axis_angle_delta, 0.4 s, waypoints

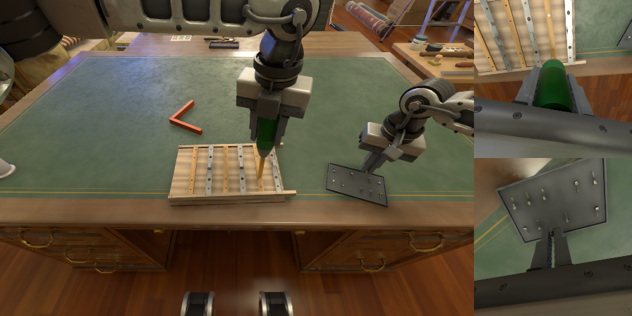R 431 -346 42, 0 0 -100, 40 92 0, 6. L 402 -59 184, 0 0 -100, -31 -95 0, 38. Base. Head 0 50. Camera 117 0 456, 64 0 -77, 0 -100 0

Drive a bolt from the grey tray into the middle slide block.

right position: 0.0 0.0 -1.5; rotation: -0.08 -0.86 0.50 0.1; gripper: 0.0
left position: 0.0 0.0 0.1; rotation: -0.36 0.93 -0.02 0.2; gripper: 0.0
